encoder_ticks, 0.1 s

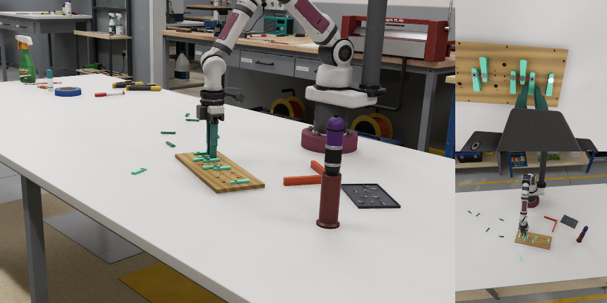R joints 14 43 105 -10 37 -4, 388 -98 784, 0 0 -100, -34 -94 0, 13. Camera 1346 1030 1213, -64 -71 -27, -75 66 2
2210,2537,3244,1940,2469,2005,13

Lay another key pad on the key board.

2209,2539,3244,1942,2467,2001,24
